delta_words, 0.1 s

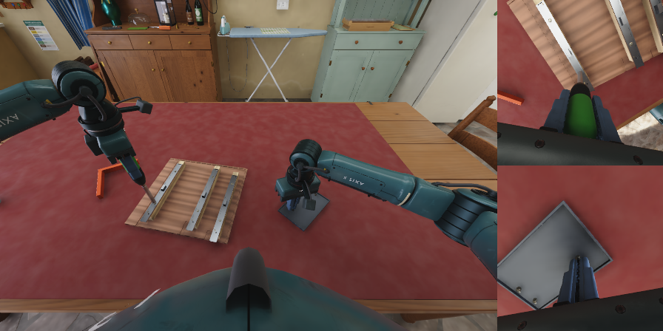R 134 507 334, 0 100 1, -95 0 -30, 2. L -283 339 329, 0 100 1, 59 1 -81, 30. Base. Head 0 45. Camera 522, 0 71 71, 100 0 0

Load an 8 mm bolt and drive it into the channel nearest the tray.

R down 4 tipaway 0 close 2 L tipaway 0 close 30 B500500500 E501500
